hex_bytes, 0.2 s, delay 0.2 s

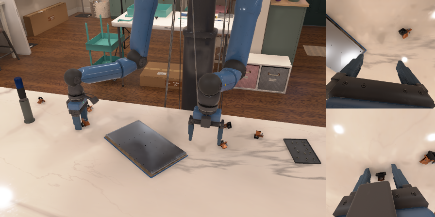R -368 733 1086, 0 100 0, 15 0 99, 62. L 154 654 865, 0 100 0, 97 0 -24, 94. Camera 747, 0 52 85, 100 0 0

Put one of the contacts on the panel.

8007FE7F8800800800FFF800800800800800800000
